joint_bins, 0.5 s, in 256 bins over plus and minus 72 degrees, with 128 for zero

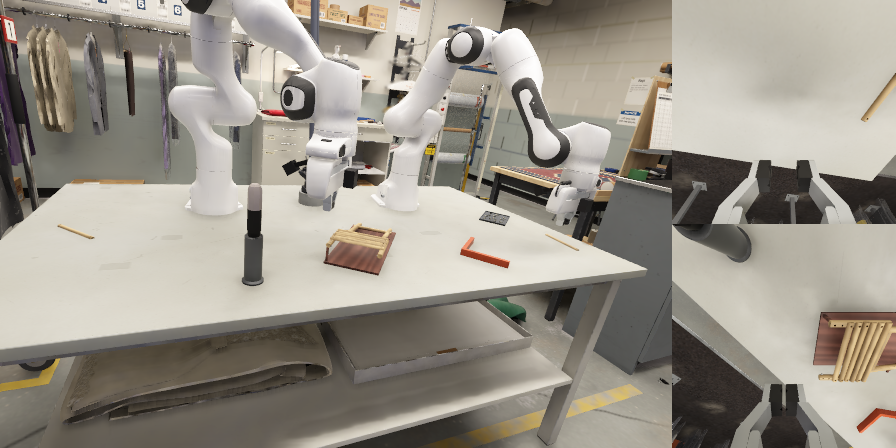R joints -7 17 28 122 -11 43 -24, 591 -153 183, 0 1 -100, -80 60 0, 3. L joints -12 24 -14 122 10 35 -21, 574 615 115, -1 -1 -100, -21 98 -1, 22. Camera 1292 -425 406, -87 36 -33, 35 93 10

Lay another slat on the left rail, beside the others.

113 111 124 134 141 136 101 20 107 144 132 108 128 133 89 69
